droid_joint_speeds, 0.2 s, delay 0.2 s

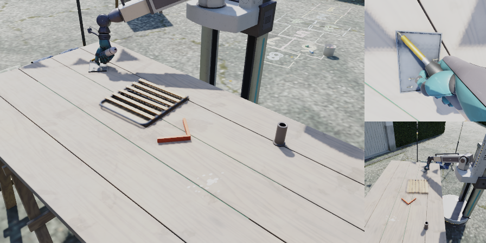R joints 38 71 127 23 -68 122, 598 -309 29, 78 29 -55, -58 2 -82, 0, tips 37 65 101, 19 31 74, 6 29 74, -8 26 69, -21 27 69. Torso joints 691. Base. Camera 1573 1208 853, -61 -56 -56, -68 73 1

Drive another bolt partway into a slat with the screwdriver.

[0.00, 0.00, 0.000, 0.00, 0.00, 0.00, 1.00, 0.000, 0.000, 0.000, -0.005, 0.002, 0.000, 0.000, 0.000, 0.000, 0.000, 0.000, 0.000, 0.000, 0.000, 0.000, 0.000, 0.000, 0.000, 0.00]
